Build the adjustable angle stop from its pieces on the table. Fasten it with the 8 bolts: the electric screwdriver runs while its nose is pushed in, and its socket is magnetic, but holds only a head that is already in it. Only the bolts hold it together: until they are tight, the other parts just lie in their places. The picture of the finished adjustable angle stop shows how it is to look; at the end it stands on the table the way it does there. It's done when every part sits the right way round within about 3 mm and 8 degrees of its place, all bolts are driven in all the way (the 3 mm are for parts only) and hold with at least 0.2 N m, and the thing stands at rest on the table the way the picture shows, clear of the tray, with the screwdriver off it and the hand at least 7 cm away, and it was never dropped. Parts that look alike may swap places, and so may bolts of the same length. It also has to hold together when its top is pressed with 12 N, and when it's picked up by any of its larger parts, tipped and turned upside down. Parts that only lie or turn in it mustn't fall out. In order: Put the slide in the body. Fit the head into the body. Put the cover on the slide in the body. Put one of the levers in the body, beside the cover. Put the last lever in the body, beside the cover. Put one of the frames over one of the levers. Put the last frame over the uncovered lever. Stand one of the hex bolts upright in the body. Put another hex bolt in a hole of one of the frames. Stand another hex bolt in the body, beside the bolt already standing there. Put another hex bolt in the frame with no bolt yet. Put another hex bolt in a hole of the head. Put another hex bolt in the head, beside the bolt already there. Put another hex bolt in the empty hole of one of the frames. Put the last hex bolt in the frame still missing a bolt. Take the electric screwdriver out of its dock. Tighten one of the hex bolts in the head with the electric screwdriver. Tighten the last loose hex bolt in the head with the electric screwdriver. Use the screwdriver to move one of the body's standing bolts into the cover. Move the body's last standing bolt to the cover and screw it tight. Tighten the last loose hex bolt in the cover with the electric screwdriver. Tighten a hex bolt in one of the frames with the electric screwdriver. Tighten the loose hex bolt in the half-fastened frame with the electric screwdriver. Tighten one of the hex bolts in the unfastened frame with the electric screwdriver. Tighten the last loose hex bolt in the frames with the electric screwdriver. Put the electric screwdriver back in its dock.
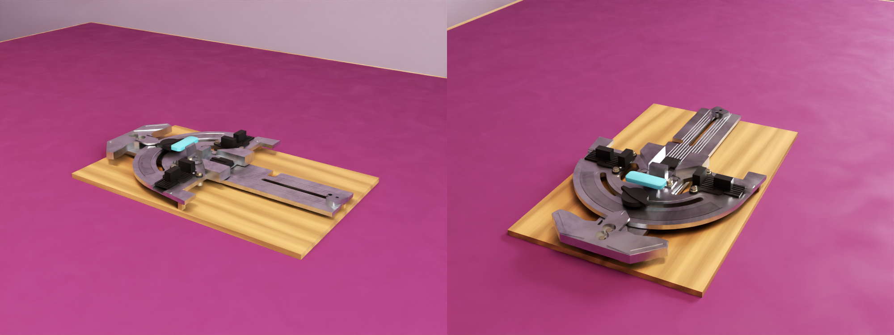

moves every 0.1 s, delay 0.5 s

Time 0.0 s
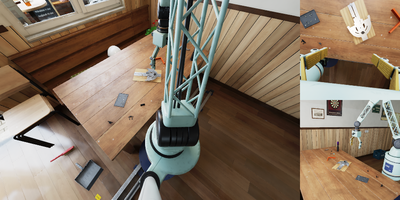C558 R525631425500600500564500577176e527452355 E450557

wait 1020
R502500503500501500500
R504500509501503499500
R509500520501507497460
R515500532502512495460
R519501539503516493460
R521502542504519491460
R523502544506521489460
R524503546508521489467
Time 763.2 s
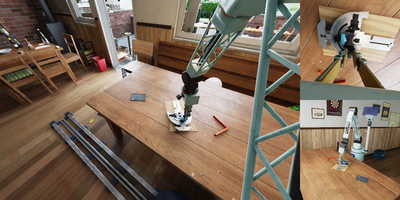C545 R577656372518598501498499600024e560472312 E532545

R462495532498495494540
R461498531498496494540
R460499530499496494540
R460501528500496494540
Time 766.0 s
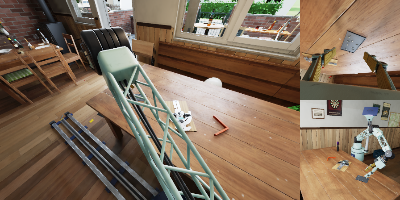C545 R463647427563577512481500598120e471529332 E532545

hold
hold
hold
hold
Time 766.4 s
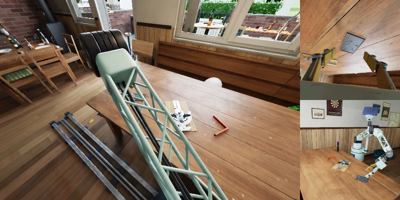C545 R462647427563577512481500598120e470529331 E532545

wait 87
R500499499501499498500
R501496498504497495500
R503495496507493491460
R505494494511488485460
R505496492513483480460
R504500490514479478460
R503507490513476480471
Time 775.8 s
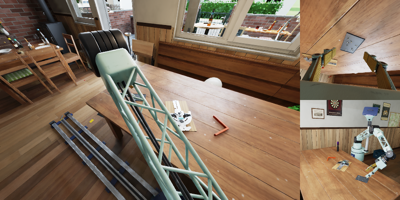C545 R462647426565574515479498598120e469528330 E532545

R503513490511473483500
R502518491508473486500
R502523492504474490500
R502526494501476493500
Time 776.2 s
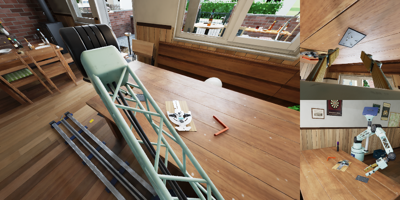C545 R465645424574556538460490591082e461524321 E532545

R503521497500483497500
R501516499499490500500
hold
R500502500
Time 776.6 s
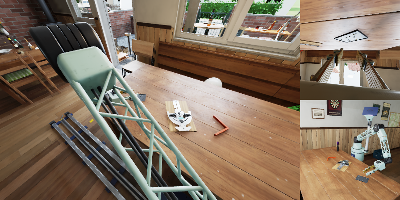C545 R466651420561531573426491566060e456524316 E532545

R500500500
R501500500499500500500
hold
hold
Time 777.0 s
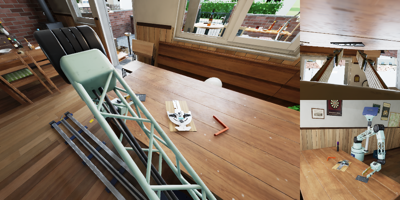C545 R466659419544527586412494547060e457525318 E532545

hold
hold
hold
hold
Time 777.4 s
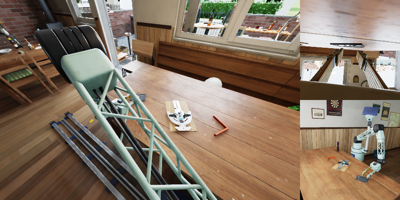C545 R467660419544528585412494547060e457525318 E532545

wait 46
R500500500500500500460
R500502500499500499460
R501505500499500498460
R501505501499499498460
R500502500499499499468
R501501500
R501504501499500498500
R501505501
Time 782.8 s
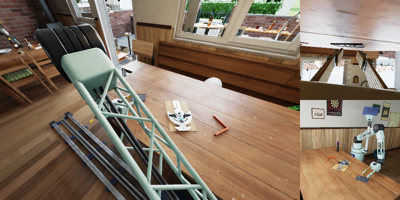C545 R467660419544529585412496547049e457526318 E532545

hold
R500500500500499500500
R500500500
hold
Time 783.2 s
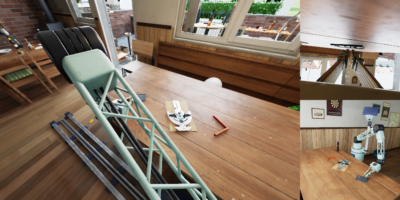C545 R467662420544529585412499547010e457527319 E532545

hold
hold
hold
hold
